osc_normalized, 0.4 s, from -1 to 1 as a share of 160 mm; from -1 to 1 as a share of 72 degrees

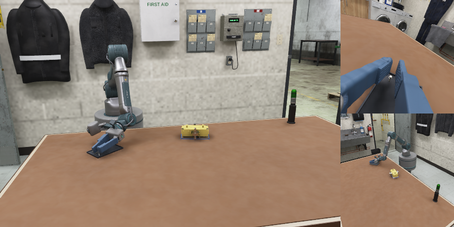R 660 279 36, 94 -15 -29, -16 -99 1, 12. Base. Camera 1638 1038 550, -89 -35 -28, -36 93 -2

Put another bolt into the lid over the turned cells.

[0.003, 0.017, -0.042, 0.000, 0.000, 0.000, 0.73, 0.000, 0.000, 0.000]
